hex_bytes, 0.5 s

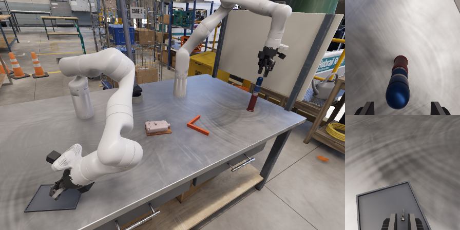R -336 499 363, -74 65 17, 22 0 97, 12. L 559 289 1027, 0 100 0, 3 0 -100, 63. Camera 554, 3 52 86, 100 -6 0

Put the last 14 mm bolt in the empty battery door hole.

7B97FF8048038D97F6DAD8017FF800800800800448
